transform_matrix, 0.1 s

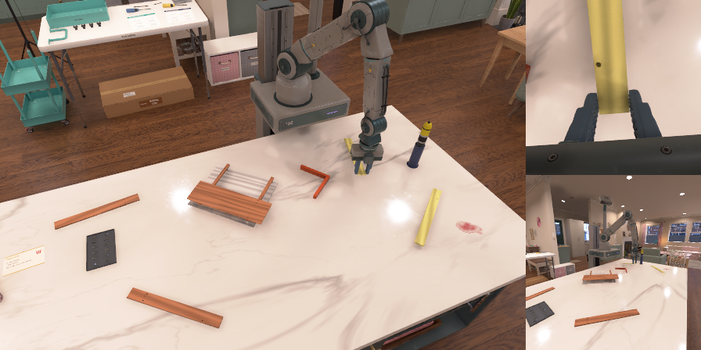R 442 126 77, 0 0 -100, 38 93 0, 32. Base. Camera 1232 -590 1047, -66 25 -70, 37 93 -1
matrix: -0.925 0.379 0.000 0.442 0.379 0.925 0.002 0.126 0.001 0.002 -1.000 0.077; gripper: 0.032
base: 0.000 0.000 0.000

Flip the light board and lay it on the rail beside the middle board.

matrix: -0.926 0.379 -0.003 0.432 0.379 0.926 0.001 0.132 0.003 0.000 -1.000 0.122; gripper: 0.031
